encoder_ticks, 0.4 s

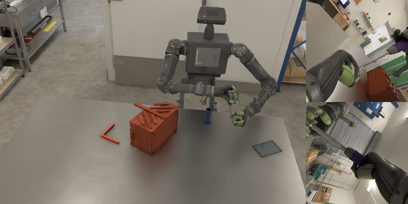R joints 66 14 -53 78 -65 35 49, 589 135 1096, 73 68 -8, -67 73 14, 0, tips 35 63 103, 20 37 69, 5 36 68, -9 33 63, -22 37 55. L joints 19 47 -35 102 123 -13 20, 520 126 912, 15 -99 -1, -99 -15 9, 0, tips 18 -40 105, 19 -53 107, 6 -45 63, -10 -43 56, -22 -42 51. Torso joints 370. Base. Camera 1960 -254 2090, -80 -5 -60, -7 100 1
2799,2202,1444,2941,1312,2450,2601,0,35,63,103,20,37,69,5,36,68,-9,33,63,-22,37,55,2265,2586,1652,3206,3443,1897,2271,0,18,-40,105,19,-53,107,6,-45,63,-10,-43,56,-22,-42,51,370,0,0,2048

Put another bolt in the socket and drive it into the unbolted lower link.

2802,2203,1442,2941,1311,2450,2606,0,34,66,101,21,44,58,5,44,60,-10,43,52,-22,37,55,2264,2585,1664,3211,3437,1888,2258,0,19,-50,101,22,-42,98,6,-45,63,-10,-44,55,-21,-41,51,370,0,0,2048
